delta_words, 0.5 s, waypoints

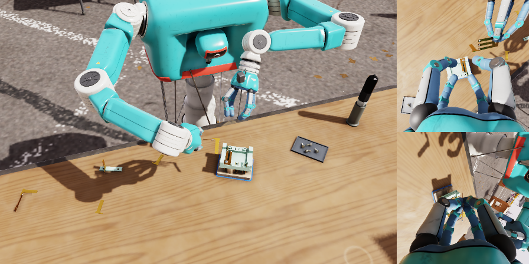R -3 749 687, 27 71 65, 72 -60 35, 0, tips 0 -6 122, 6 0 123, 0 5 122, -6 0 122. L 120 700 740, -23 78 -58, -87 -44 -24, 41, tips 0 32 123, 23 0 124, 0 -23 124, -23 0 124. Base. Camera 922, 1 72 69, 100 -1 0

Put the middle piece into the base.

R left 1 down 1 near 1 tipaway 0t500518487i471501476m501466468r531500473 L left 40 down 24 near 9 tipnear 6 ccw 1 tipleft 3 close 41t500476492i472500486m500528486r528500486 B500500500
